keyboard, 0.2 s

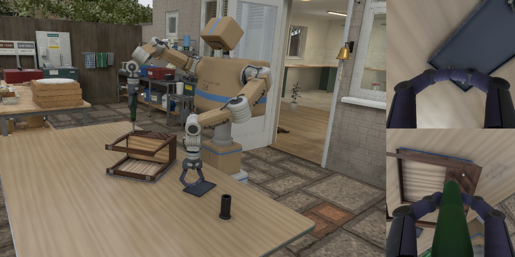R -315 358 1570, -1 100 0, 17 0 99, 22, tips 0 -18 145, 0 21 146. L 15 632 1219, 0 100 0, 98 0 20, 0, tips 0 6 129, 0 -6 130. Base. Camera 654, 1 28 96, 100 -4 0

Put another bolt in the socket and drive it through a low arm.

R> r3 x15 L> r5 thumb 0 -1 -1 index 0 1 -2
